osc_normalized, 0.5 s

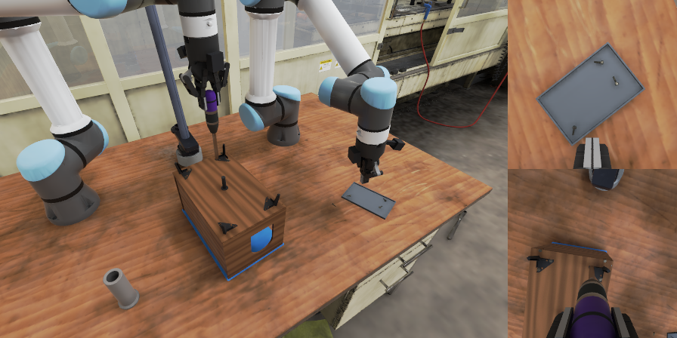R 263 24 1119, -1 1 -100, -25 97 1, 34. L 518 392 879, 3 16 -99, 94 -34 -2, 0. Camera 861 -183 1394, -67 38 -64, 50 87 -2

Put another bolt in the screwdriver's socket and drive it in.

[0.000, 0.000, 0.000, 0.000, 0.000, 0.000, 0.44, 0.000, 0.000, 0.000, 0.000, 0.000, 0.000, 0.93]
